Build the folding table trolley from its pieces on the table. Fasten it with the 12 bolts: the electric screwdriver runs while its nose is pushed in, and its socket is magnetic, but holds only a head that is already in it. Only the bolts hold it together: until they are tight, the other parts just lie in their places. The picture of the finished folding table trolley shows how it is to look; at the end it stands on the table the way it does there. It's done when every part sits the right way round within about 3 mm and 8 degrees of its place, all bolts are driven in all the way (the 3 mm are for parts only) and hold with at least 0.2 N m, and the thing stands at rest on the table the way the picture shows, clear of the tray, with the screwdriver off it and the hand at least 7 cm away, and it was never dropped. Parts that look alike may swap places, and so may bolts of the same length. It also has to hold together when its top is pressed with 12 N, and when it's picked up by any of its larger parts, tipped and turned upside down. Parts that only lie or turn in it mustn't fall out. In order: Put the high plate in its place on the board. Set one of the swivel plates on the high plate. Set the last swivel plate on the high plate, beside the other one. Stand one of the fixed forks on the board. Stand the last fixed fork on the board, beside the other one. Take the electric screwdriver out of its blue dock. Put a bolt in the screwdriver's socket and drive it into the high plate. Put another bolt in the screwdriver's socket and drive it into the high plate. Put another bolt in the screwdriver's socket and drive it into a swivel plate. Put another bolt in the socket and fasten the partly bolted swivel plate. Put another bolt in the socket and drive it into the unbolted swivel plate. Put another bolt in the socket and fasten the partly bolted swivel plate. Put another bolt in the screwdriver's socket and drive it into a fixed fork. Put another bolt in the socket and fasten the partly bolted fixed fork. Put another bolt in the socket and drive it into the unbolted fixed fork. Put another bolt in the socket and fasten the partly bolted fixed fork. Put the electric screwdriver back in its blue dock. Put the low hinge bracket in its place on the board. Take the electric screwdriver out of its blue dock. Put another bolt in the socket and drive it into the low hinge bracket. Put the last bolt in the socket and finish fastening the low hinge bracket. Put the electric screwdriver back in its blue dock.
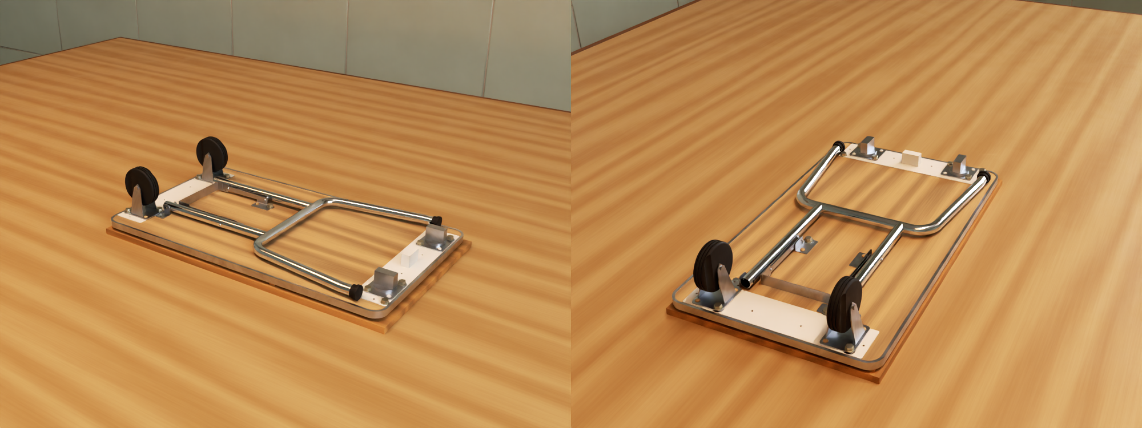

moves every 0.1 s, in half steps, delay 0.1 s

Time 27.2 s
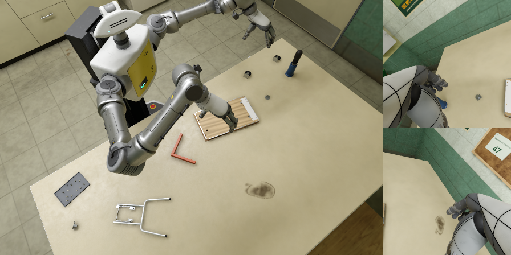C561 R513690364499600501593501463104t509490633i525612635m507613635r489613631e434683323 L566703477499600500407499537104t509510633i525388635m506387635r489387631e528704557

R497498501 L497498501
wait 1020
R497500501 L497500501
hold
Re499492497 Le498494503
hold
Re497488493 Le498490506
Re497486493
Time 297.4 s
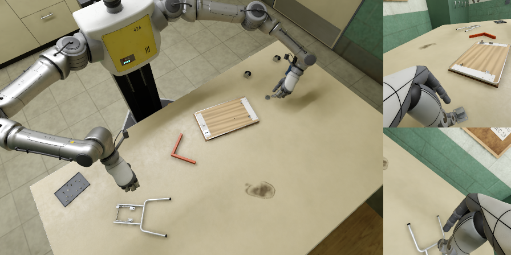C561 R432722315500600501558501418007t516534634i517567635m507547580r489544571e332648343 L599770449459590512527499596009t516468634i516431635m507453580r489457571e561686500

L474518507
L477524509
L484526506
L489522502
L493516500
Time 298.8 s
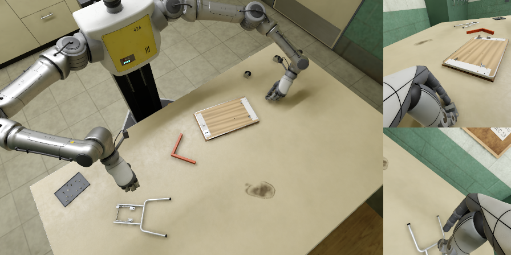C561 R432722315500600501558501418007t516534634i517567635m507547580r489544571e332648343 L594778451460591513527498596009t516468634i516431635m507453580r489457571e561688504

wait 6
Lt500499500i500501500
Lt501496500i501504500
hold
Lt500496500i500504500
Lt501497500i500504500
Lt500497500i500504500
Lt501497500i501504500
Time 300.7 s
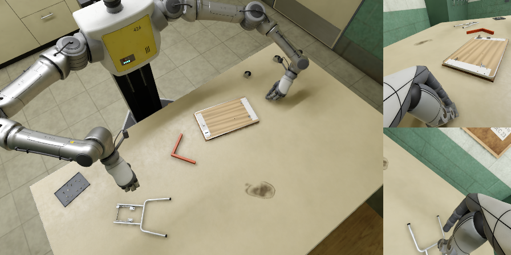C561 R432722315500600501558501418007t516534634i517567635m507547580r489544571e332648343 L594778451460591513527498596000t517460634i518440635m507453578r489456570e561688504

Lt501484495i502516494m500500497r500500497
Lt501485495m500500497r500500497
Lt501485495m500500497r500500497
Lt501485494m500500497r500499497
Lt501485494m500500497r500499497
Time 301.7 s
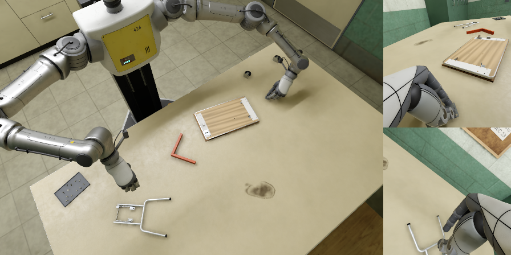C561 R432722315500600501558501418007t516534634i517567635m507547580r489544571e332648343 L594778451460591513527498596000t517460634i518441635m507452569r489455561e561688504

Lt501484495
Lt501484494
Lt501484494
Lt501485494
Lt501485494
Lt501485494
Lt501485495
Lt501485495
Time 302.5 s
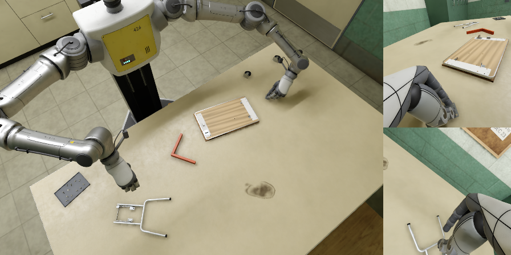C561 R432722315500600501558501418007t516534634i517567635m507547580r489544571e332648343 L594778451460591513527498596000t517459634i517441635m507452568r489453560e561688504

Lt501485495
Lt501485494
Lt501485494
Lt501485494
Lt501485495
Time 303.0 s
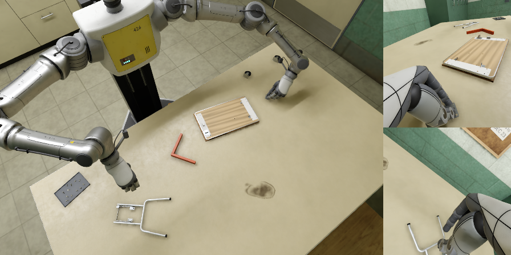C561 R432722315500600501558501418007t516534634i517567635m507547580r489544571e332648343 L594778451460591513527498596000t517459633i517441635m507452568r489453560e561688504

Lt501485495
Lt501485495
Lt501485495
Lt501485494
Lt501485494
Lt501485494
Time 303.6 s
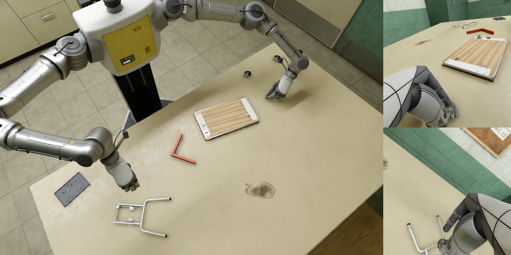C561 R432722315500600501558501418007t516534634i517567635m507547580r489544571e332648343 L594778451460591513527498596000t517460634i518441635m507452568r489453560e561688504

Lt501485495i503516493
Lt501485495
Lt501485495
Lt501484495
Lt501484495
Lt501484495
L497490501t500487496i502513495
L497472501t500489496i502512495
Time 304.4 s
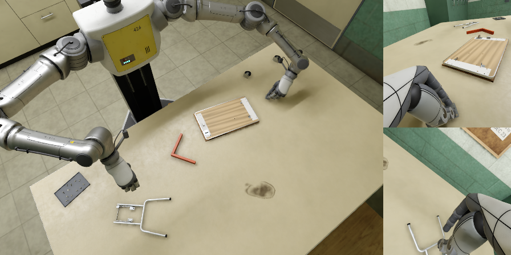C561 R432722315500600501558501418007t516534634i517567635m507547580r489544571e332648343 L594778451460591513527498596000t517460634i518441635m507452568r489453560e561688504

L488452497500508500500t500490496i502511496
L464440489499528502500t500491497i502510497
L441440481499548502500t500491497i501509497
L423448472501560503500t500492498i501509497e506470475
L411458465501566503500t500492498
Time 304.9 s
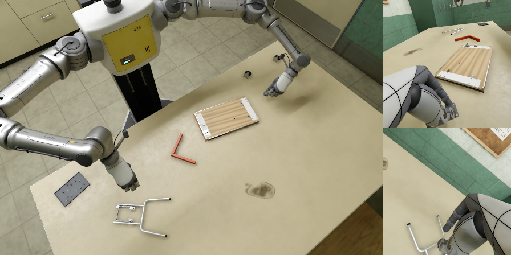C561 R432722315500600501558501418007t516534634i517567635m507547580r489544571e332648343 L588767449463591520545499589000t517460634i518441635m507452568r489453560e562680507

L405466463501566503500t500492498i501508497
L401472465501564503500t500492497
L400480467501562503500t500492497e501496453
L401484465501562503500t500492497
L401486463501562503500t500492498
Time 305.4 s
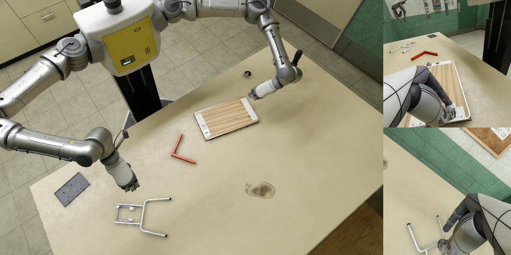C561 R432722315500600501558501418007t516534634i517567635m507547580r489544571e332649343 L563759440480590538588499548000t517460634i518441635m507452567r489453560e563676499

L399488464501562503500t500492498
L400490467499560502500t500492498e493510429
L400494471499560502500t500492498
L399496473502560501500t500492497i501507497
L400498471502560501500t500492497
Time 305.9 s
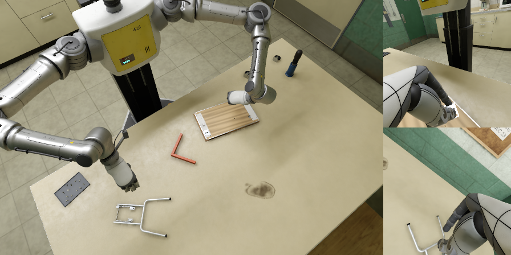C561 R432722315500600501558501418007t516534634i517567635m507547580r489544571e333648343 L537756431503590543600501492000t517460634i518441635m507452567r489453560e562677483

L401500470501562503500t500492498e473520405
L402504471499562502500t500493498
L402508475499564502500t500492498
L407514479501562503500t500492498e450520397
L416520479501558503500t500492498e444502395
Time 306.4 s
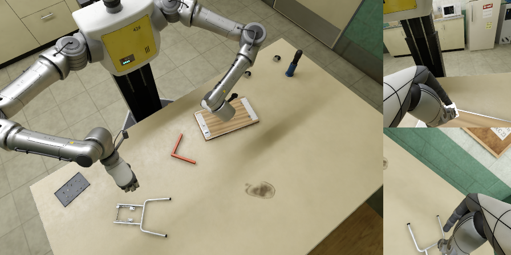C561 R432722315500600501558501418007t516534634i517567635m507547580r489544571e333648343 L512757423526590534578501437000t517460634i518441635m507452567r489453560e554684458

L430524484499554502500t500493498e443502407
L445530489499546502500t500493498e448504426
L464536493499532502500t500493498e458506447
L483538496t500493498
L496538502t500493498
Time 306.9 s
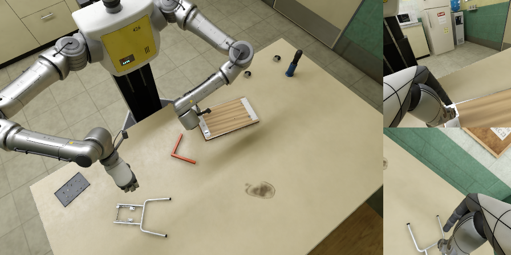C561 R431722314500600501558501418007t516534634i517567635m507547580r489544571e333648343 L495765418538590520541503409000t517460634i517440635m507452567r489453560e540685436

L501530503499500502500t500493498
L499520502t500493498
L499510502t500492498
Lt500492498
Lt500492498
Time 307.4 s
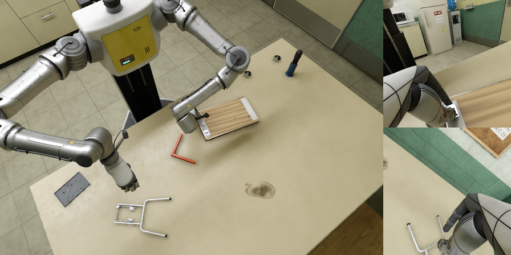C561 R431722315500600501558501418007t516534634i517567635m507547580r489544571e332648343 L494773418538591519540503408000t517460634i517440635m507452567r489453560e537690435

Lt500493497
Lt500493497
Lt500493497
Lt500492498
Lt500492498
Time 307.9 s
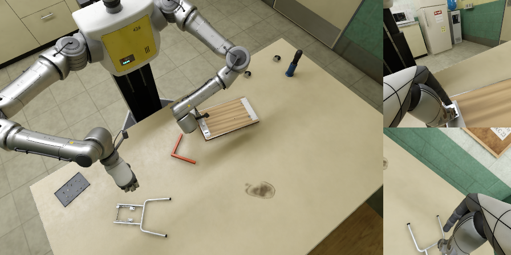C561 R431722315500600501558501418007t516534634i517567635m507547580r489544571e332648343 L494773418538591519540503408000t517460634i518441635m507452567r489453560e538690435

Lt500492498i501507498
Lt500492498
Lt500493498
Lt500493497
Lt500493497
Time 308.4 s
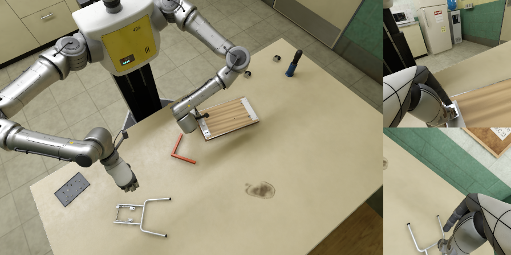C561 R431722315500600501558501418007t516534634i517567635m507547580r489544571e332648343 L494773418538591519540503408000t517460634i517440635m507452567r489453560e538690435

Lt500493497
Lt499493498i501508497
Lt499493498
Lt499493498
Lt500492498i501507498
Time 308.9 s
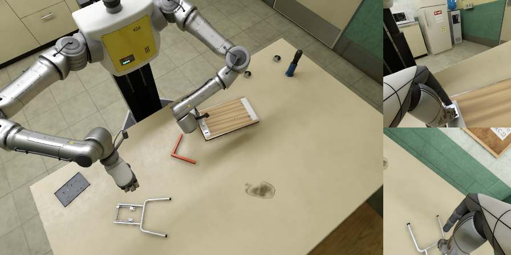C561 R431722315500600501558501418007t516534634i517567635m507547580r489544571e332648343 L494773418538591519540503408000t517460634i518441635m507452567r489453560e538690435

Lt500492498
Lt500492498
Lt499493497
Lt499493498
Lt499493498
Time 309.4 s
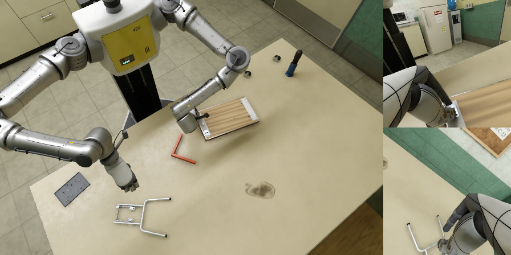C561 R431722315500600501558501418007t516534634i517567635m507547580r489544571e332648343 L494773418538591519540503408000t517460634i517440635m507452567r489453560e538690435

Lt499493498
Lt499492497
Lt499492497
Lt499492498
Lt499493498
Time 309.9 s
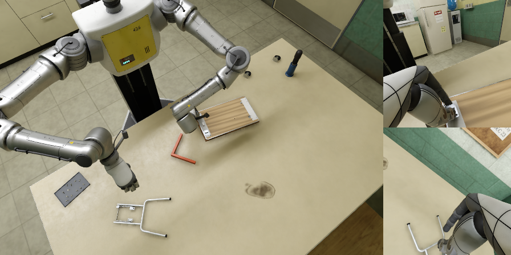C561 R431722315500600501558501418007t516534634i517567635m507547580r489544571e332648343 L494773418538591519540503408000t517460634i517440635m507452567r489453560e538690435

Lt499493498
Lt499492497
Lt499492497
Lt499493498
Lt499493498
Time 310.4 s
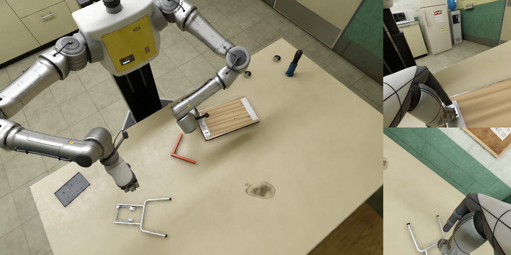C561 R431722315500600501558501418007t516534634i517567635m507547580r489544571e332648343 L494773418538591519540503408000t517460634i517440635m507452567r489453560e538690435

Lt499493498
Lt499492498
Lt499492498
L501500503497502501500t499492498
L502500504497504501500t499493497
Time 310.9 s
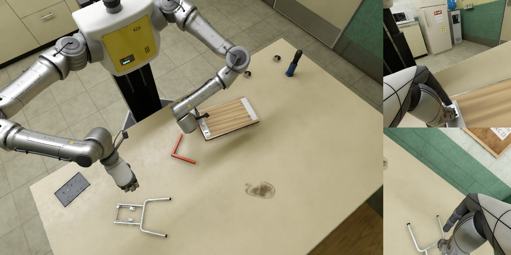C561 R431722315500600501558501418007t516534634i517567635m507547580r489544571e332648343 L494773418538591519540502408000t517460634i517440635m507452567r489453560e538690435

L502502504t499493497
Lt499493497
L501502503t499493498
Lt499493498
L501500503t499493498
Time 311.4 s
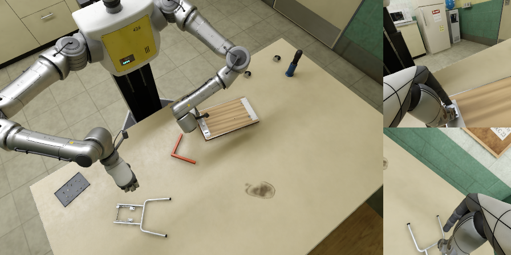C561 R431722315500600501558501418007t516534634i517567635m507547580r489544571e332648343 L494773418538591517539502408000t517460634i517440635m507452567r489453560e538690436

Lt499492498
L499500502t499492498
L497500501t499492498
L500500500t499493498
Lt499493498
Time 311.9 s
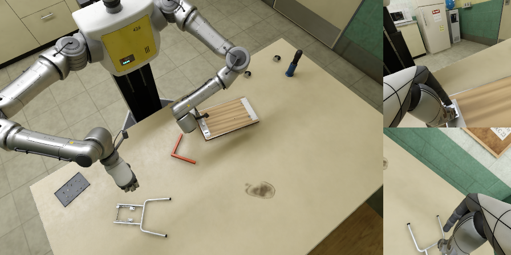C561 R431722315500600501558501418007t516534634i517567635m507547580r489544571e332648343 L494774418538591517539502408000t517458634i518442635m507452567r489453560e538690436

L501500503t500494498i501506498
Lt500494498
Lt500494498
Lt500494498
L501500503t500495498
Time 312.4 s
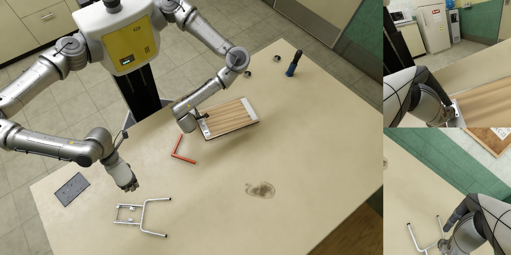C561 R431722315500600501558501418007t516534634i517567635m507547580r489544571e332648343 L494774418538591517539502408000t517457633i518443635m507452567r489453560e538690436

Lt500495498i501506498
Lt500495498
Lt500495499
Lt500494499
Lt500494499
Lt500495498
Lt500495498
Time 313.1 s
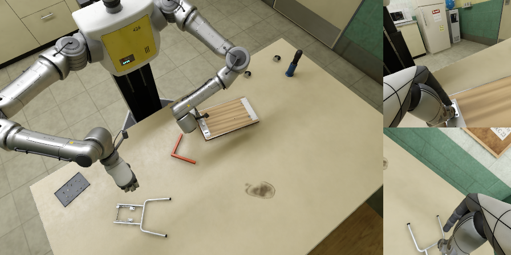C561 R431722315500600501558501418007t516534634i517567635m507547580r489544571e332648343 L494774418538591517539502408000t517457634i518443635m507452567r489453560e538690436

Lt500495498
Lt500494498
Lt500494498
Lt500494498
Lt500494498i501507498
Lt500494498
Lt500494498
Lt500494498
Lt500494498
Lt500494498
Lt500494498
Lt500494498
Lt500494498
Lt500494498
Lt500494498
Lt500494498
Lt500494498
Lt500494498
Lt500494498
Lt500494498
Lt500494498
Lt500496499i501505498
Lt500499500i500502500
Lt500501500i500499500
hold
Lt500501500
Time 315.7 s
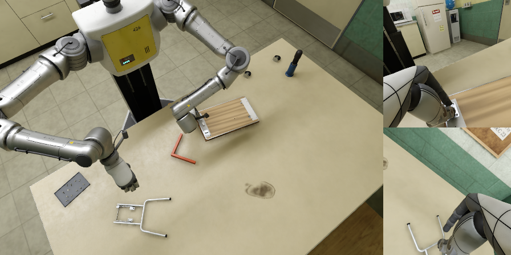C561 R431722315500600501558501418007t516534634i517567635m507547580r489544571e333648343 L494774418538591517539502408000t517458634i518442636m507452567r489453560e538690436

Lt500501500i500499500
Lt500503500i500497500
Lt499507500i499491499m500501503r500501503
Li499493499m500501506r500501505
Li499495500m499500508r500501506
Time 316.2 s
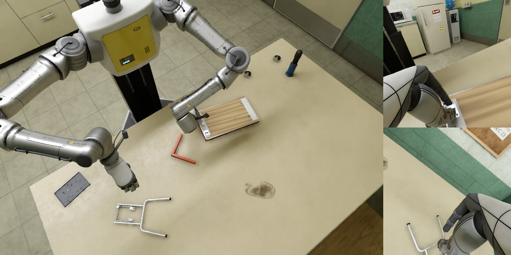C561 R431722315500600501558501418007t516534634i517567635m507547580r489544571e332648343 L494774418538591517539502408000t517461634i518438635m507452568r489453561e538690436

Lt500502501m499500507r500501506
Lm500500506r500501505
Lm500501504r500502504
L501494503m500500502
L499490502m500500501
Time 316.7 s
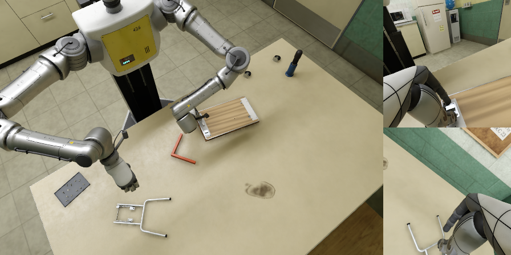C561 R431722315500600501558501418007t516534634i517567635m507547580r489544571e332648343 L494774418538591517539502408007t516466635i517433635m507453579r489456570e538690436

L497486501
L497482501m500500501
L496476500
L496474500
L497482501
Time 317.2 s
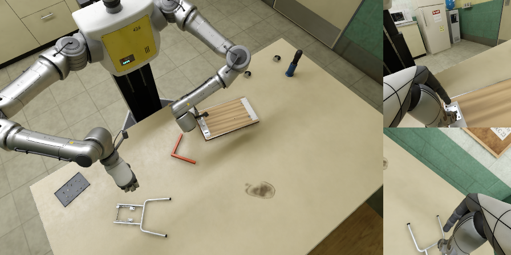C561 R431722315500600501558501418007t516534634i517567635m507547580r489544571e332648343 L493769417538591517539502408007t516466635i517433635m507453580r489457571e538687435

hold
hold
hold
hold
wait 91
R506500509t499497501i499504500 L499490502
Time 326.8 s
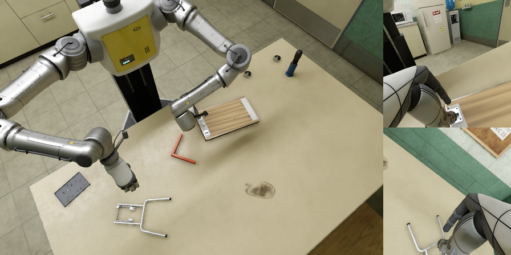C561 R431722315500600501558501418007t516534634i517567635m507547580r489544571e332648343 L493768417538591517539502408007t516466635i517433635m507453580r489457571e538687435

R522506526t499493500i499507500 L498468499497498501500
R539512544t498490500i499510500 L506448499494486501500e518460509
R554518561500496500500t498489500i500511500 L522440502491462504500
R562522570500494500500t498489500i500511500 L542438505485444505500
R564524574499494502500t498491500i500510500 L560442510483436504500
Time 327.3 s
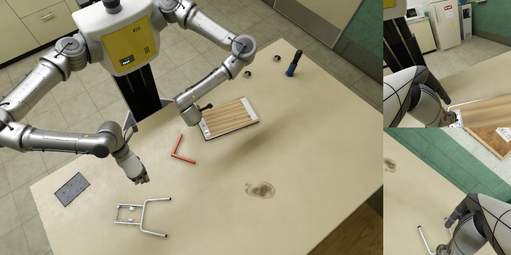C561 R441726324500600501559501419025t514522634i516579635m507547580r489544571e340651340 L495757416533593519555497417007t516466635i517433635m507453580r489457571e543679439

R564524574497492501500i500506500 L571448512482432505500
R566524575498492499500 L577452513482432505500e557454619
R566524575500492500500e591524484 L583454515482432505500
R567526574500490500500 L585458516482432505500
R567528574500490500500 L589460517482434505500
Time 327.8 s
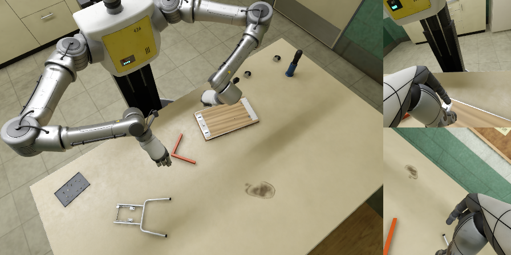C561 R459733344499600500565501424036t513515634i516586635m507547580r489544571e361657334 L515743419517597518594490467007t516466635i517433635m507453580r489457571e559666470

R564534574500490500500 L592464519483434504500
R562530573500488500500 L595460518482436503500
R561528575500488500500 L594460517483438504500
R560526574499490497500 L588462514483444504500
R559526571499490497500 L578466512486452503500
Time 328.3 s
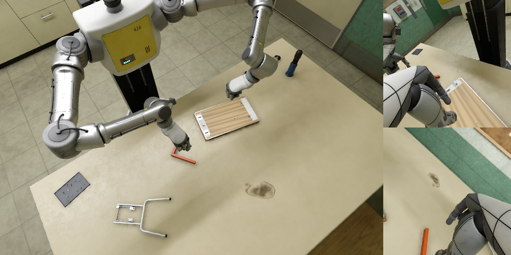C561 R479743366499600500573501432036t513515634i516586635m507547580r489544571e391668335 L543732423503600507594495533007t516466635i517433635m507453580r489457571e562655507

R560528569500490500500 L566468511490460501500
R561530572500490500500 L556470509493470500500
R560530574499490497500 L550472508493478500500
R560528574499490497500 L539472506496488500500
R562526570501490498500 L527478506498496499500
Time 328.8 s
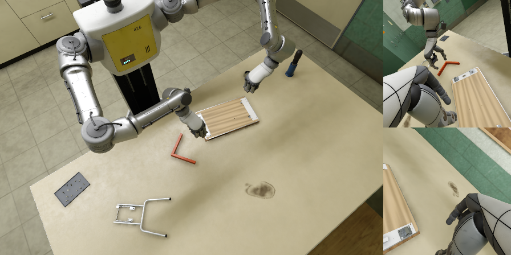C561 R495750384499600500578501438036t513515634i516586635m507547580r489544571e410675342 L558725425501600501582499557007t516466635i517433635m507453580r489457571e560652517

R560524569501490498500 L511488502500498500500
R558522568499492497500
R554522563499494497500
R548522555501496498500 L496498502
R543518549501496498500
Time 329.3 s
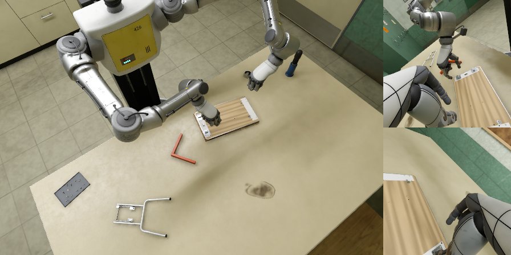C561 R512757402499600500583501444036t513515634i516586635m507547580r489544571e430681355 L560723425501600501582499558007t516466635i517433635m507453580r489457571e560651518

R537514543
R528510534e528520534
R519506526
R509502513
hold
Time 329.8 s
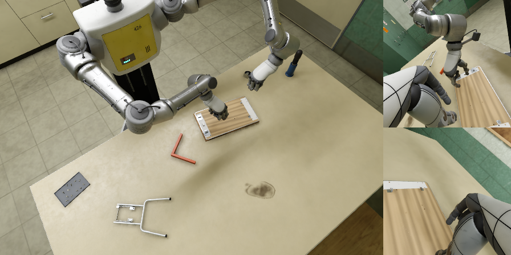C561 R520761412499600500584501445036t513515634i516586635m507547580r489544571e439686365 L560723425501600501582499558007t516466635i517433635m507453580r489457571e560651518

hold
R496498500
hold
B499502500
B497507500
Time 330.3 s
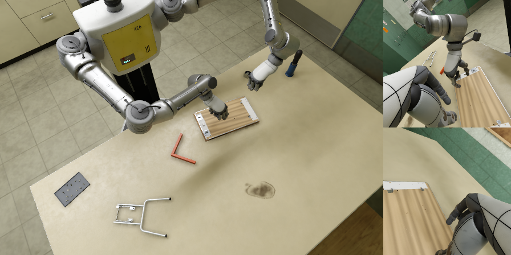C561 R520761412500600500584500445036t513515634i516586635m507547580r489544571e439686366 L560723425501600501582499557007t516466635i517433635m507453580r489457571e560651518

B493515500
B489524500
B485533500
B481540500
B478546500
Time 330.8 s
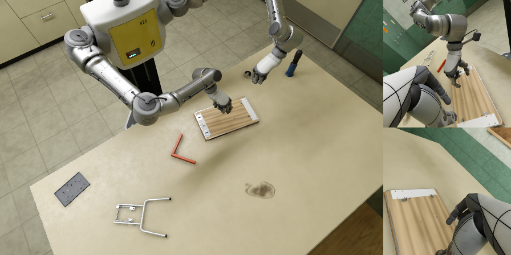C561 R527761423500600500584500445036t513515634i516586635m507547580r489544571e445686375 L567723437501600501582499558007t516466635i517433635m507453580r489457571e565651528

B476551500
B475555499
B474558500
B473559500
B472559500
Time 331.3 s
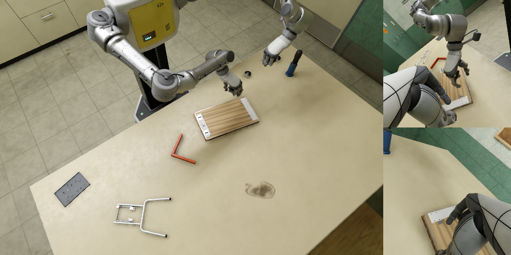C561 R544761451500600500584500445036t513515634i516586635m507547580r489544571e461686402 L584723465501600501582499557007t516466635i517433635m507453580r489457571e581651554

B472558500
B474555500
B477551500
B479546500
B481539500
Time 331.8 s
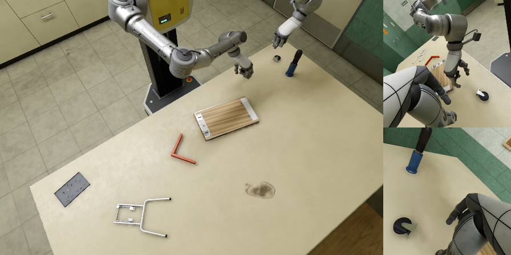C561 R560761480500600500584500445036t513515634i516586635m507547580r489544571e478686431 L600723494501600500582499557007t516466635i517433635m507453580r489457571e598651583

B485532500
B489525500
B492517500
hold
hold
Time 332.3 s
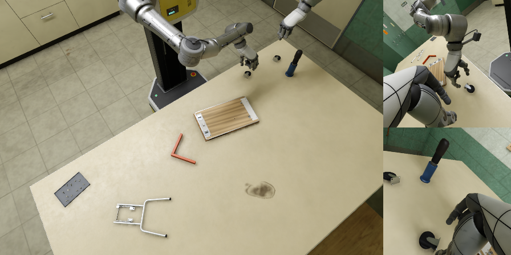C561 R568761493500600500583500445036t513515634i516586635m507547580r489544571e487686446 L608723507501600500582499557007t516466635i517433635m507453580r489457571e607651598

hold
hold
hold
hold
hold
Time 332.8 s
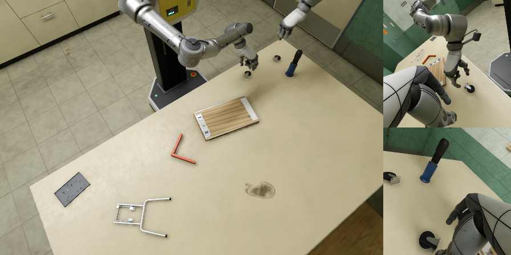C561 R568761493500600500584500445036t513515634i516586635m507547580r489544571e487686447 L608723507501600501582499557007t516466635i517433635m507453580r489457571e607651599

hold
hold
hold
hold
hold
hold
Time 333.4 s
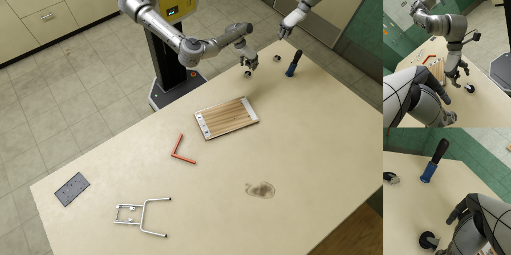C561 R568761493500600500584500445036t513515634i516586635m507547580r489544571e487686447 L608723507501600501582499557007t516466635i517433635m507453580r489457571e607651599

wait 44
R499502502
R506518506
R511534512
R510544511499500502500
R505546508
